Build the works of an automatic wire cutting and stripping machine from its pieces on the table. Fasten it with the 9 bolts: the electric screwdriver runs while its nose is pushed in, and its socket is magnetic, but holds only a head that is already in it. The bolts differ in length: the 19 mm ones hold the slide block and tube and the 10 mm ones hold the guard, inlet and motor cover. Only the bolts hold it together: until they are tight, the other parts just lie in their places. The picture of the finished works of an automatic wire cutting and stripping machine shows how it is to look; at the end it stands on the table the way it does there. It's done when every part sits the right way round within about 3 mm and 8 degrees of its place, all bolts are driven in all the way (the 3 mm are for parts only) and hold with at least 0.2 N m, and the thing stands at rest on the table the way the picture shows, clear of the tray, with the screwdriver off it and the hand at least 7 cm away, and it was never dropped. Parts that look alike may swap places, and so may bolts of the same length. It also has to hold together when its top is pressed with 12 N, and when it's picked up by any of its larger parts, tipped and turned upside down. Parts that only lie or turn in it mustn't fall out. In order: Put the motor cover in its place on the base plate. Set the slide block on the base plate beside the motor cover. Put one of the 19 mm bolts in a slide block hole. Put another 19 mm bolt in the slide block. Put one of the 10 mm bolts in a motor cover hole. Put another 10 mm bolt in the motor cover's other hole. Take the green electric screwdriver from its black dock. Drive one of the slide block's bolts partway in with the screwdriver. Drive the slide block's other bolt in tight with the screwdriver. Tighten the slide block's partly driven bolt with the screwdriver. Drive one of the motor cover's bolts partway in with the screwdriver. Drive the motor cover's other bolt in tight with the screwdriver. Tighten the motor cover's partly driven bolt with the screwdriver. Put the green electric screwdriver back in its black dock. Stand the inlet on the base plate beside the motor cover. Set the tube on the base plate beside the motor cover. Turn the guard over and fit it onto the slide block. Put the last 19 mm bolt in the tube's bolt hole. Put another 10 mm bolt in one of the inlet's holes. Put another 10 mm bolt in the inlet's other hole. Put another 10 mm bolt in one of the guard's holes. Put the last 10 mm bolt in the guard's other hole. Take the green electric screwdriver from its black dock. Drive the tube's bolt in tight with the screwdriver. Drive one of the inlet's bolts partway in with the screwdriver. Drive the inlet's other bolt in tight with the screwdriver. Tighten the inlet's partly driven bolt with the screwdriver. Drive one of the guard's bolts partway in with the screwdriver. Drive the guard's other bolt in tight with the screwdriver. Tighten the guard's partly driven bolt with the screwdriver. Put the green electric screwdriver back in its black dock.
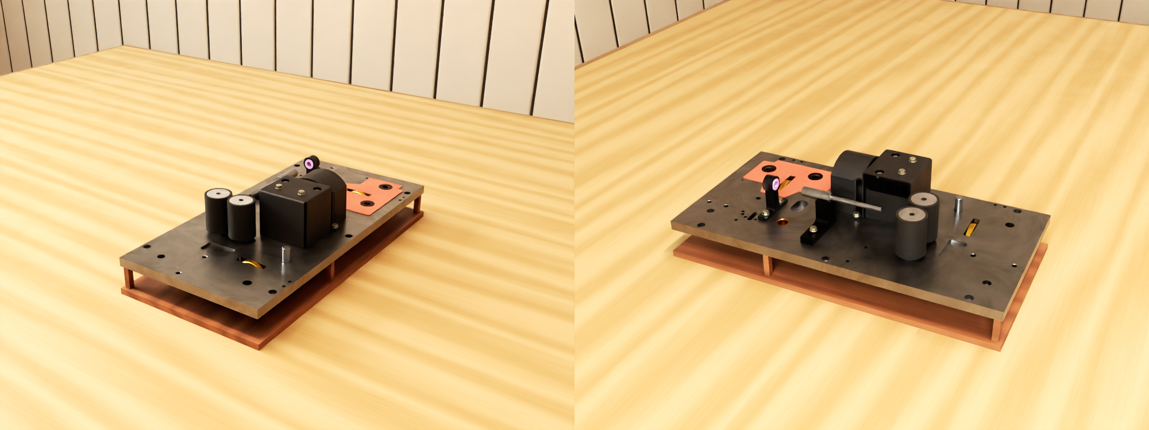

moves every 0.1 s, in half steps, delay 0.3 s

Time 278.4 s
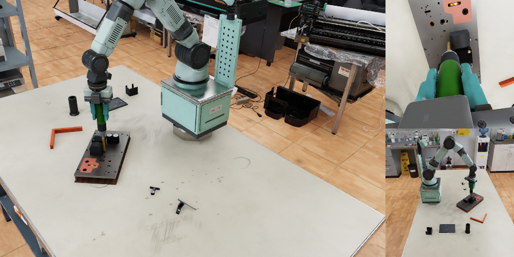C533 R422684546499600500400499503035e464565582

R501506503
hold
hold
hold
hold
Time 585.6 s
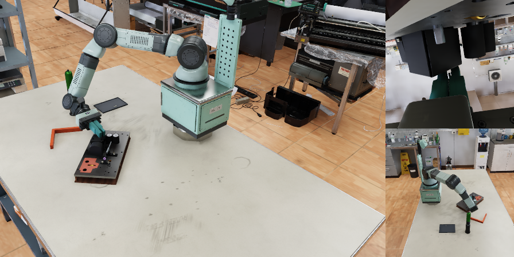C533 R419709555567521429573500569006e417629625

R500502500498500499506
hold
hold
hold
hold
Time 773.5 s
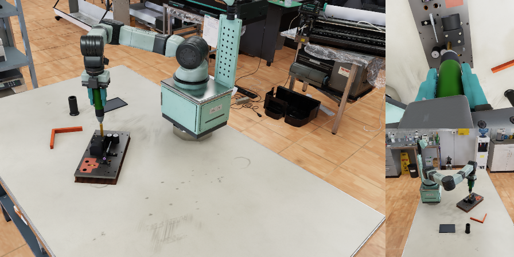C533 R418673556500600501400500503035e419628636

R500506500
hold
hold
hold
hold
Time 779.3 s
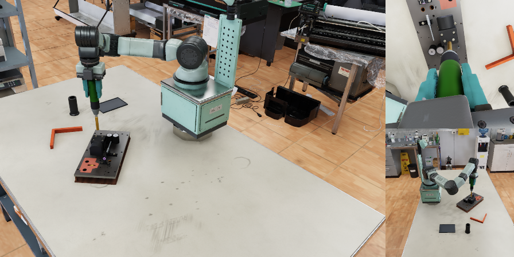C533 R415665556500600500400500504035e417641629

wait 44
R499502502
R497506503500502500500
R497504503
hold
hold
hold
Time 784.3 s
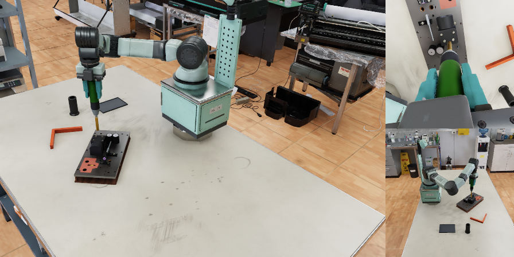C533 R414666556500600500400500504035e417642629

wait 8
R500496500
R500494500
R500492500
R500492500
hold
R499496502
hold
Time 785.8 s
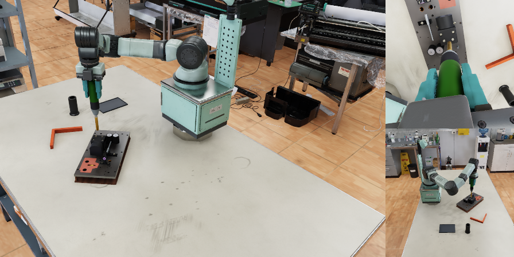C533 R414666556500600500400500504035e417642630

hold
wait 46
R500500500
R498504499
R497506501
R497506501501502498500
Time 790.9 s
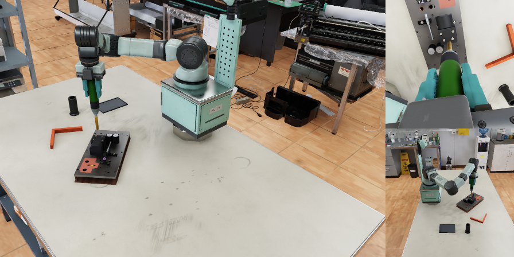C533 R414665556500600500400500505035e417641630

R499504502
R499502502
R497502501
hold
hold
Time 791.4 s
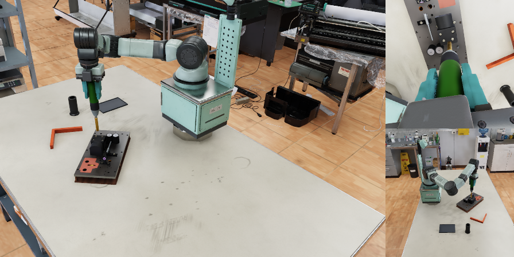C533 R414667557501600501400501505035e417642630

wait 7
R500496500
R500492500
R500486500
R499482502
R499486502
hold
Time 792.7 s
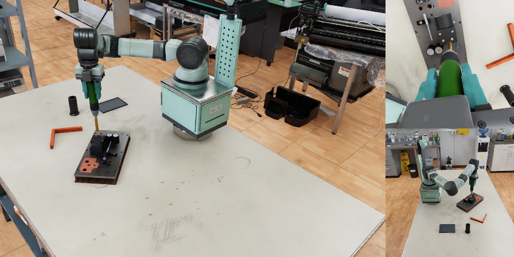C533 R413667557501600501400501505035e417642630

R500496500
hold
hold
hold
hold
hold
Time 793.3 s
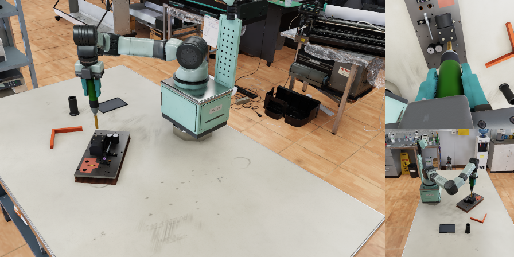C533 R413664557501600501400501505035e417640630

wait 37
R498500499
R498506499500502500500
R498510499
R497510501e501512498
hold
R500500500
hold
hold
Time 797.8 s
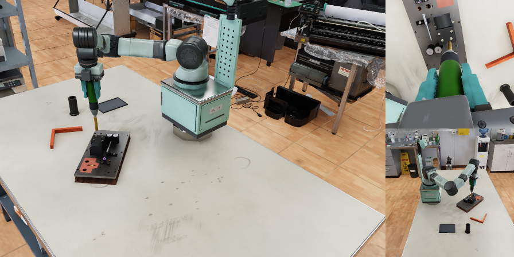C533 R413667557501600501400501506035e417642630

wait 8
R500494500
R500490500
R501486498
R501486498
hold
hold
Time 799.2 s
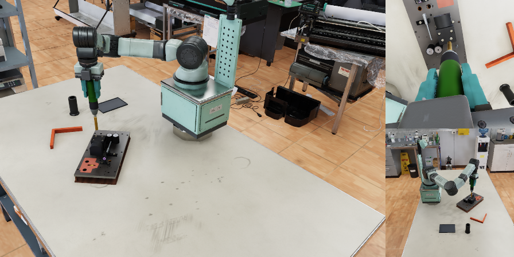C533 R413666557501600501400501506035e417642630

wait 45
R498502499
R498506499
R497508501502502501500
R497508501
R499506502
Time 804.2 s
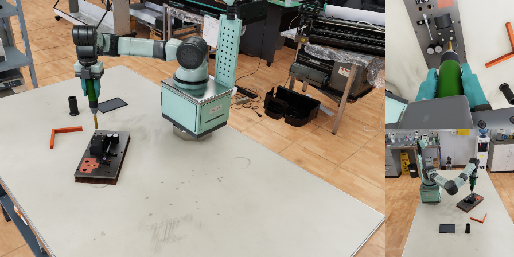C533 R413665557501600501400501506035e417641630

R500502500
hold
hold
hold
hold
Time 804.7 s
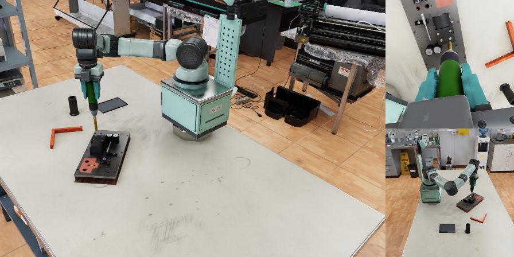C533 R412667557500600501400500507035e417642630

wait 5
R500496500
R500492500
R500488500
R500486500
R500486500
hold
hold
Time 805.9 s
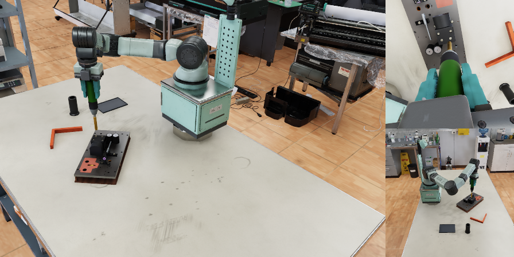C533 R412666557500600501400500507035e417641630

hold
R502500501
hold
R500498500
hold
hold
